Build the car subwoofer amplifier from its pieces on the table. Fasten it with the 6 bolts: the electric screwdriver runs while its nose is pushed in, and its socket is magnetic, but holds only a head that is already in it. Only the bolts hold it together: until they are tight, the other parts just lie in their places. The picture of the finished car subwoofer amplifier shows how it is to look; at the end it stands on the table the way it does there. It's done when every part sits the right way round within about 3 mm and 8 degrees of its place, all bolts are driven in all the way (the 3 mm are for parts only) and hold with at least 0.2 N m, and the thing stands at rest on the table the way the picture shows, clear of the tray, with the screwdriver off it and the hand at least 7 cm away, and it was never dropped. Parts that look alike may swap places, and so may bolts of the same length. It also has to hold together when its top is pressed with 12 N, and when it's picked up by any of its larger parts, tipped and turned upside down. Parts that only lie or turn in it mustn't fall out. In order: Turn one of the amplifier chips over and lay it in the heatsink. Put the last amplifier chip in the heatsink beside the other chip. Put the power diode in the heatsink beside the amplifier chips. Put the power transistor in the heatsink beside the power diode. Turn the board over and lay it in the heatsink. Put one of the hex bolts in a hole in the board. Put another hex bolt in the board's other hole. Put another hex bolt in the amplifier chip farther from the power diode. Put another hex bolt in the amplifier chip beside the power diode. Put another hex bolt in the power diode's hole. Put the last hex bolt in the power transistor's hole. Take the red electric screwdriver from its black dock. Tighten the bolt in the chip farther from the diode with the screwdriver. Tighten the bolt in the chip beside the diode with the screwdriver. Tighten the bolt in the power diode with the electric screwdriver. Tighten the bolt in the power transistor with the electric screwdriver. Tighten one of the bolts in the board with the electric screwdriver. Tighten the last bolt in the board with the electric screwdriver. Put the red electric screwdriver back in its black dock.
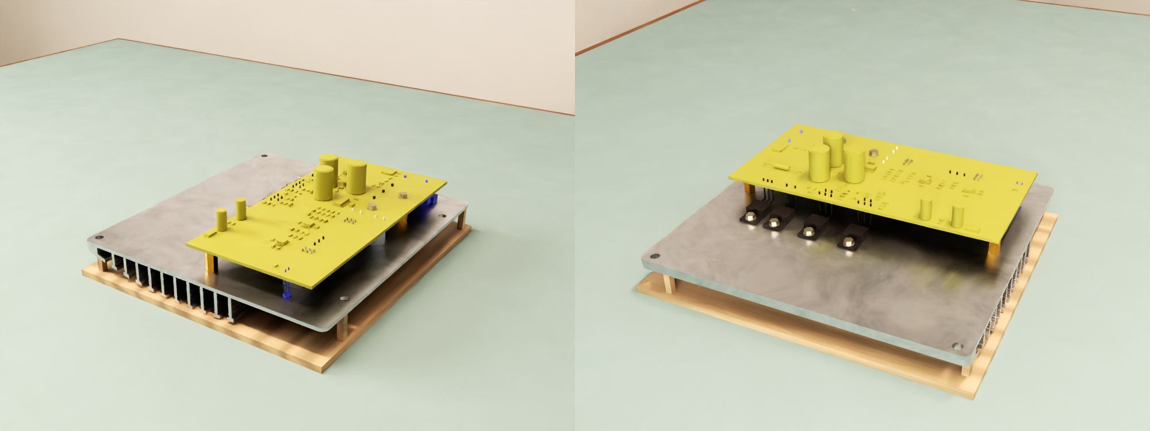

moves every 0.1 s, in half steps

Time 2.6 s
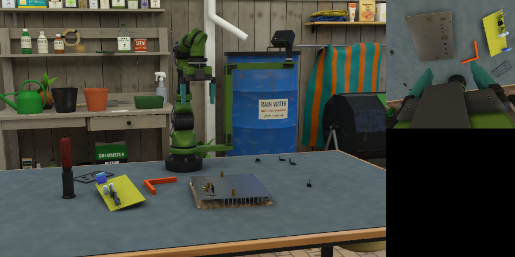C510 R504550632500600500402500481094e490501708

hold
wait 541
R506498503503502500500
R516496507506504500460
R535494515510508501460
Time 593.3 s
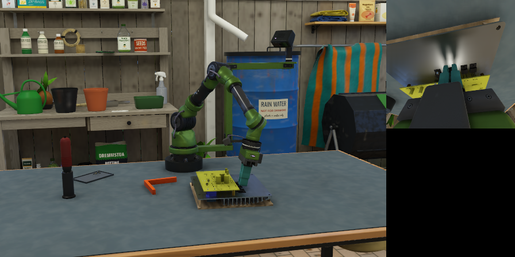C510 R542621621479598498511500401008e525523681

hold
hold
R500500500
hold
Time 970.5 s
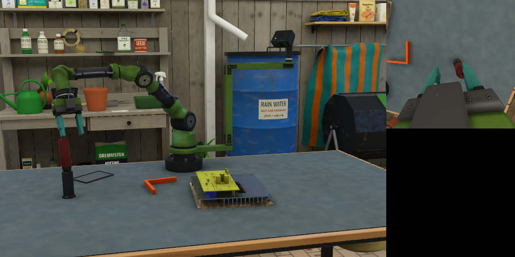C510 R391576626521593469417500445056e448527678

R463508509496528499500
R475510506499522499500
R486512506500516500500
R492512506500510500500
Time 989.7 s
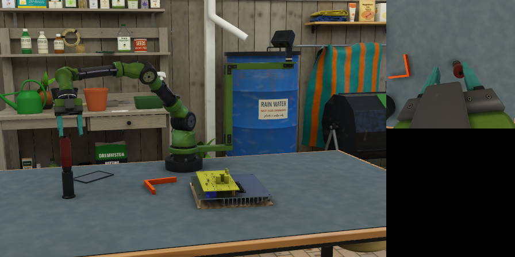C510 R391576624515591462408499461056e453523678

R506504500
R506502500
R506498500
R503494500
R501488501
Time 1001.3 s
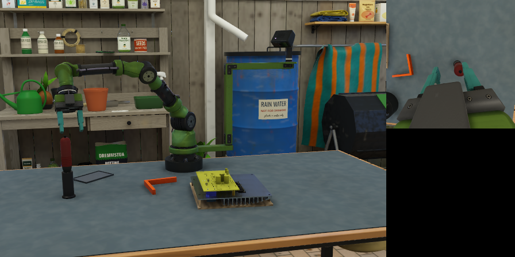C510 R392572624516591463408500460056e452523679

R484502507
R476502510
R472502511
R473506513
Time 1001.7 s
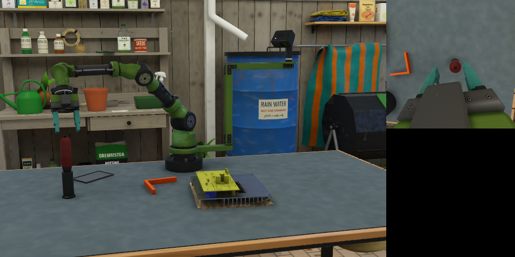C510 R387572626516591463408500460060e448525679

R479512510
R486520506
R494528500
R499532496e504508487
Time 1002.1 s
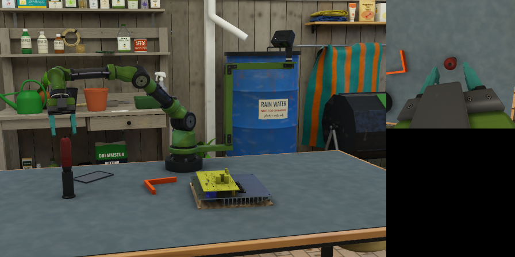C510 R384577628516591463408500460060e446527679

R503532492
R504532493
R506532491
R503532492
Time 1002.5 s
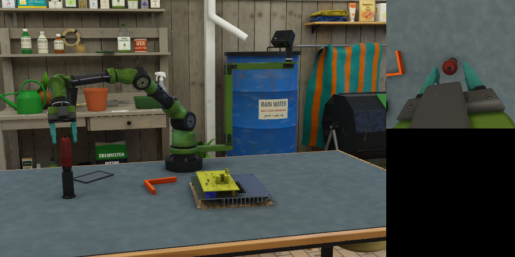C510 R384583626516591463408500460060e447528677

R503532489
R506532489
R506532489
R503532489
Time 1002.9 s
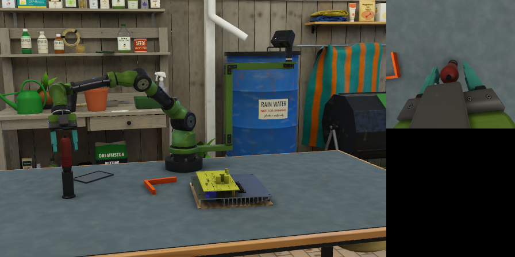C510 R385591624516591463408500460060e447530675

R503526489
R504518493
R503510497
hold
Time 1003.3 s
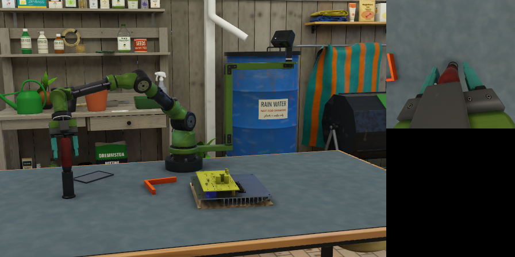C510 R386595622516591463408500460060e447531674

hold
R500498500500500500460
R500498500500500500460
R500500500500500500460
hold
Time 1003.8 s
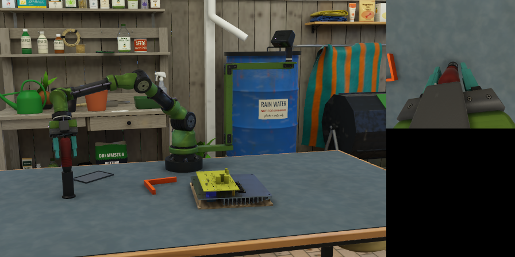C510 R386595622516591463408500460042e447531674

R500500500500500500460
R500500500500500500460
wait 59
R499494501
R499488501
R500474500
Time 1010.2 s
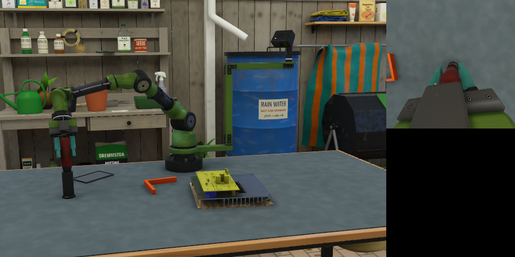C510 R386594622516591463408500460040e447531674

R500460500
R500450500
R501442499
R501440499
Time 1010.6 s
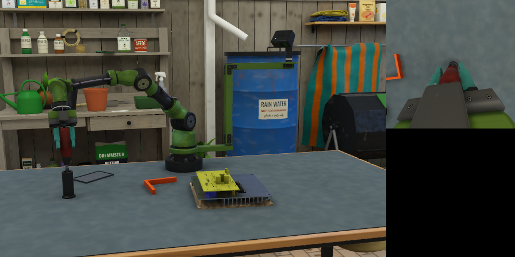C510 R386584622516591463408500460040e447529676

R500440500
R503442500
R507442501500502500500
R521448501500504500500
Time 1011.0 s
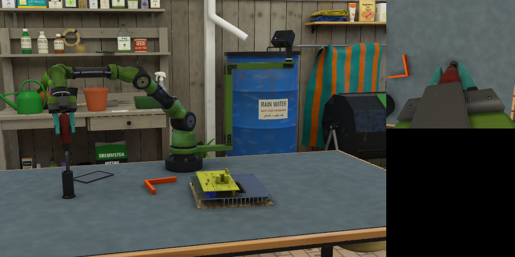C510 R387572622516591463408500461040e447528678

R538454501500506500500e542466503
R562462503500508500500
R582470505500510500500
R596482505500512500500
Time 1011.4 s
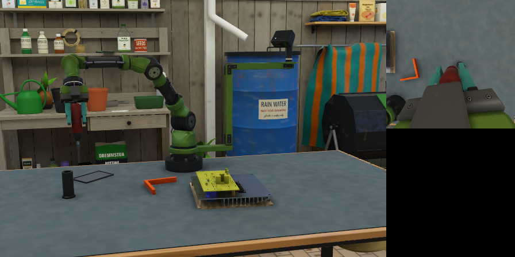C510 R400564623513591461406499467040e461517680

R603490504501510499500
R606494504501508499500
R606492507503510500500
R605492505503510500500
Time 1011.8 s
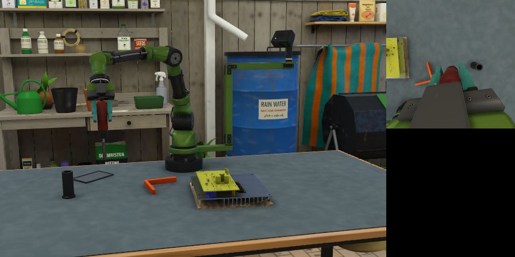C510 R423562623510592461403499474040e479506693

R605494502501508499500
R606496501500508500500
R605494502500508500500
R603494504500508497500
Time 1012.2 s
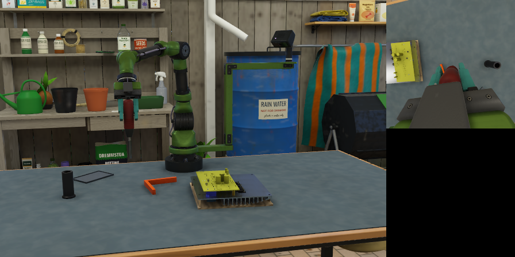C510 R446562624507592461402499481040e484501711

R605496505500508497500
R606498504501508499500
R606498501501508499500
R603498501500510500500
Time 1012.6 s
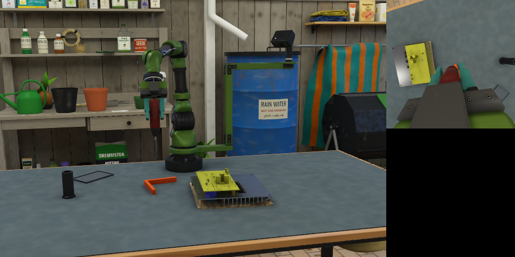C510 R469562624505592461401500487040e483500722

R603496504500510500500
R603500504501508499500
R603506501501508499500
R602510500500508500500
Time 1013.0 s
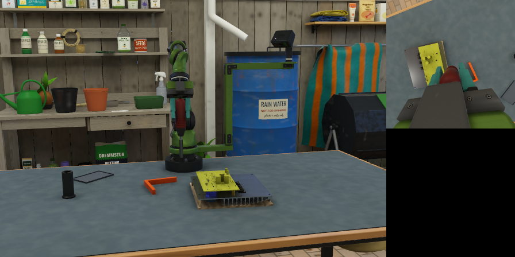C510 R491562625502592460400500493040e483500724

R602514502500510500500
R600518504501510499500
R602520505500508497500
R602524505499510499500
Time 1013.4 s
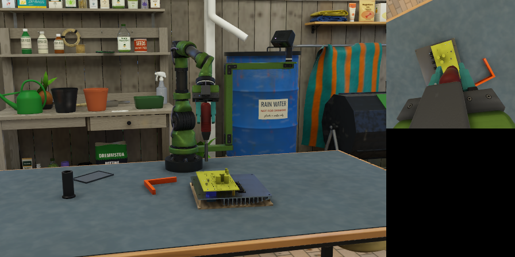C510 R513566625500592461400500500040e487500720

R602530505500510500500
R592540504501510499500
R579550502501510499500
R561550501500508500500
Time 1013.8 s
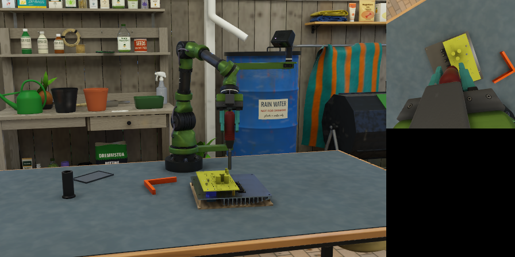C510 R533575626497592461400500508040e494501711

R544544504500506500500
R524532504
R510520501500502500500
R503510500
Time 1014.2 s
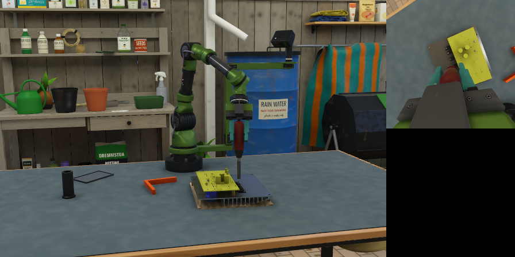C510 R540583626495592461401500511040e498502707

hold
hold
hold
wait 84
R499502501
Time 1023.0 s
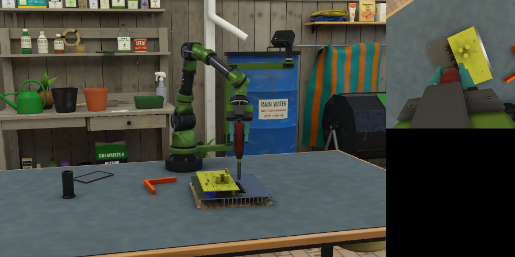C510 R540584626495592461401500511040e498502706

R499506501
R497508503
R500506503
R501504501
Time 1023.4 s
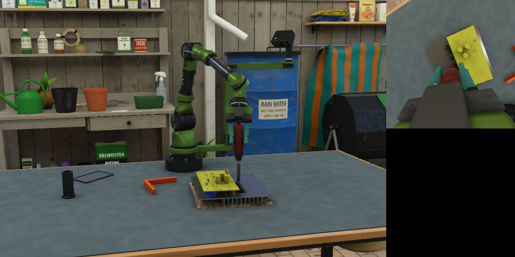C510 R540585627495592461401500511040e499502706

R500504500
R499504499
R499504499
hold
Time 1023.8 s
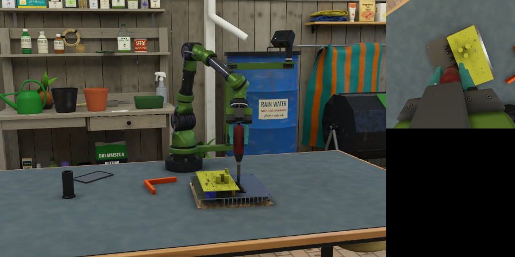C510 R540586627495592461401500511040e499503706

R500504500
R500506500
R500506500
R500506500
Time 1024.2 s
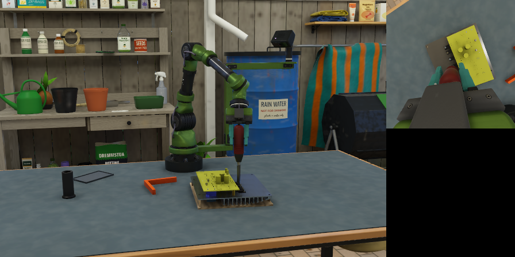C510 R540587627495592461401500511040e499503706

R500508500
hold
hold
R499506501
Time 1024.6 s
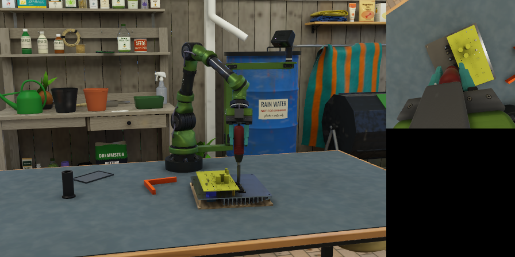C510 R540587626495592461401499511040e499503705

hold
R500508500
R499508499
hold
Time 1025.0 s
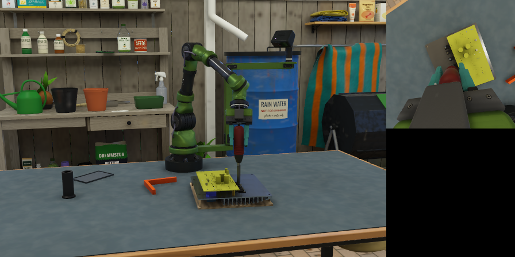C510 R540587626495592461401500511040e499503705

R499508499
R500508500
R500508500
hold
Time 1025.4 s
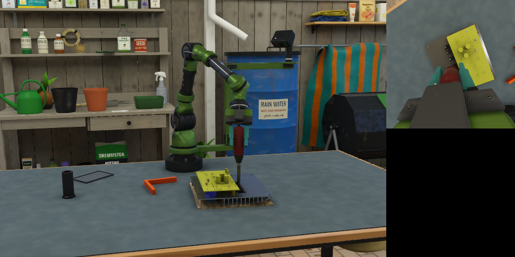C510 R540587626495592461401500511040e499503705

R500508500
hold
R499508501
R499510501
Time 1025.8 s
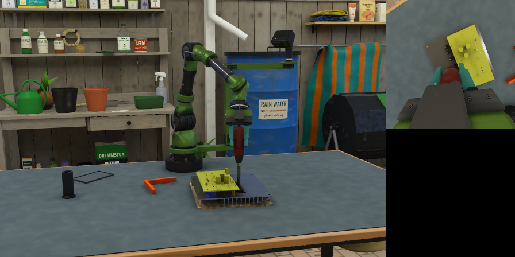C510 R540588627495592461401500511040e499503705

hold
hold
R500510500
hold
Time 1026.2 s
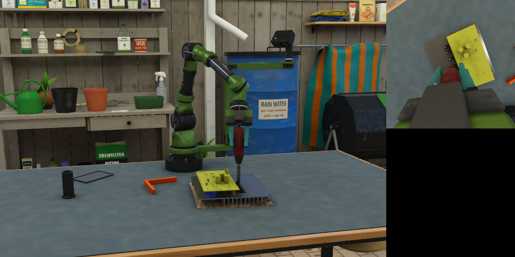C510 R540588627495592461401500511040e499503705

R499510501
R499510501
hold
hold
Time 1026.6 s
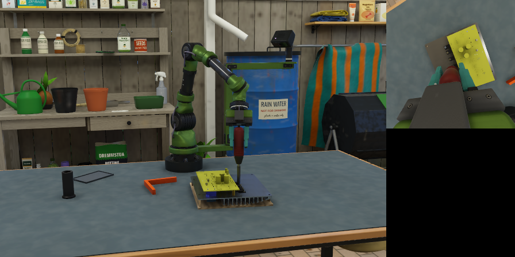C510 R540588627496592461400500510040e499503705

hold
hold
hold
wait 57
R499502501
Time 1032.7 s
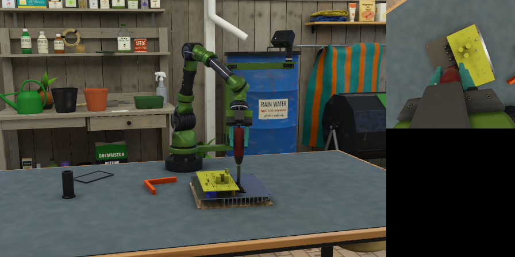C510 R540588627495592461401500511040e499503705

R499494496
R500486486
R503482475500502500500
R504474465
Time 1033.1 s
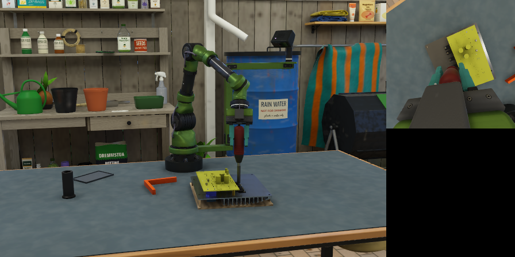C510 R540586624495593463401499512040e500503704

R504478465e514504491
R503490472
R503496480
hold
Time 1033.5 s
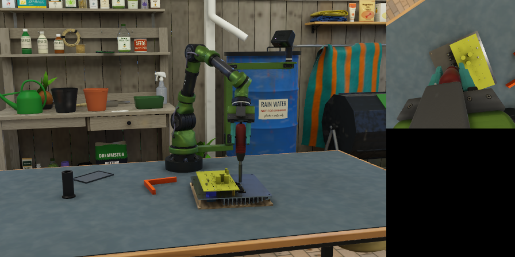C510 R540584618495592461401500512040e503504701

R501498499
hold
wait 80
R500500500
R501502499
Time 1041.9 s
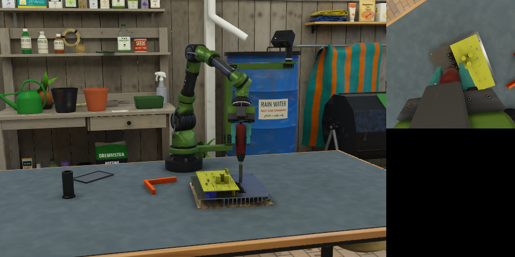C510 R541584618495592461401500512040e503504701

R500504497
R500504494
R499506496
R500506497
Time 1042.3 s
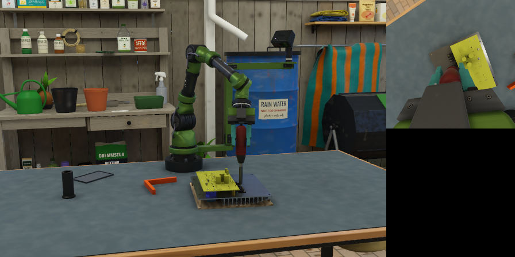C510 R541585617495592461401500512040e503505700

R500506500
R500508500
R500510500
hold
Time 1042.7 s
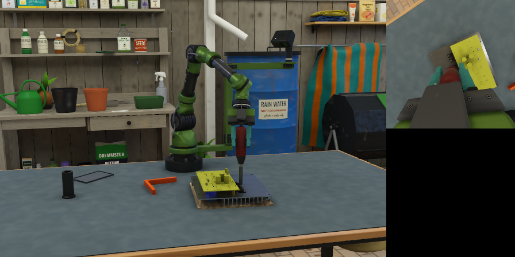C510 R541586617495592461401500512040e504505699

R499508499
R499506499
hold
R500508500
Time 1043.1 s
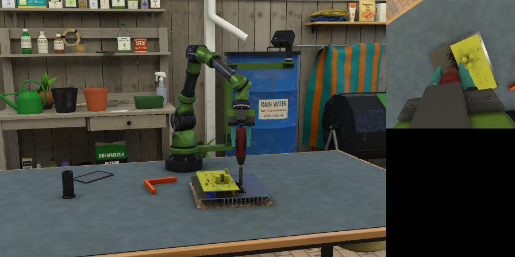C510 R541587616495592462401500512040e504505699

hold
hold
R499506499
hold
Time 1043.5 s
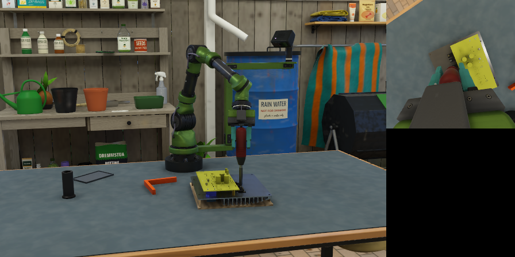C510 R541587616495592462401500512040e504505699

R499508499
hold
R499508499
R500508500
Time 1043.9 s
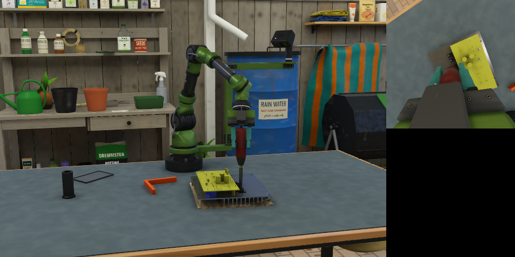C510 R541587616495592462401500512040e504505699

R500510500
hold
hold
R500508500
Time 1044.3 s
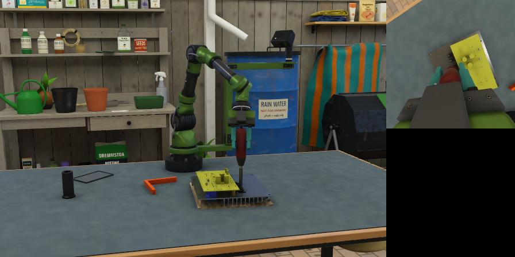C510 R541588617495592462401500512040e504505699

hold
R500510500
hold
R499510499
